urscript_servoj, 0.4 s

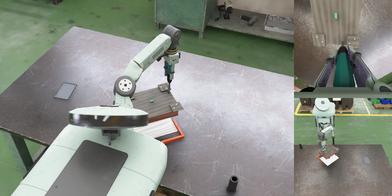R joints -31 121 95 51 62 106 -157, 838 31 316, -2 -1 -100, 71 71 -2, 27. Torso joints 616. Base. Camera -469 -399 1448, 67 29 -69, 39 -92 -1
servoj([-0.5437, 2.1031, 1.6653, 0.8906, 1.0815, 1.8423, -2.7432])
rq_move(199)
set_torso([0.616])
set_base([0.000, 0.000, 0.0000])

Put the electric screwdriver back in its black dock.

servoj([-0.5416, 2.1021, 1.6672, 0.8885, 1.0824, 1.8443, -2.7420])
rq_move(255)
set_base([0.000, 0.000, -0.0001])
